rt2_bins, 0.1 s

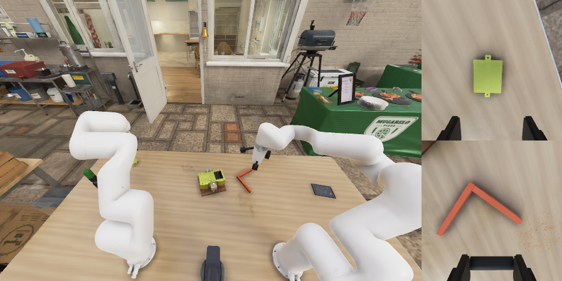R 485 -243 147, 0 -1 -100, 93 -36 1, 47. L 577 587 120, -1 0 -100, 91 -42 -1, 66. Camera -76 4 816, 75 4 -66, 5 -100 0

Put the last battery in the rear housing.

0 126 146 129 128 128 143 147 129 135 123 128 128 127 67
